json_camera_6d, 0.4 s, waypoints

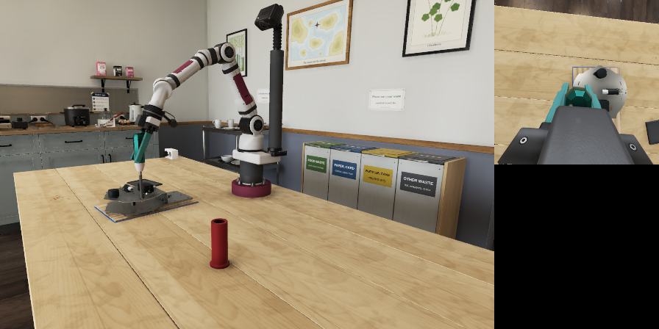R -362 -24 1026, -33 94 -7, -60 -16 78, 31. Camera 377, 1 -98 -19
{"arm": {"position": [-0.362, -0.024, 1.026], "rotation": [-0.723, -0.302, -0.621, -0.605, -0.156, 0.781], "gripper": 0.031}}

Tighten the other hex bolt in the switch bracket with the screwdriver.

{"arm": {"position": [-0.362, -0.025, 1.026], "rotation": [-0.725, -0.296, -0.622, -0.605, -0.159, 0.780], "gripper": 0.000}}
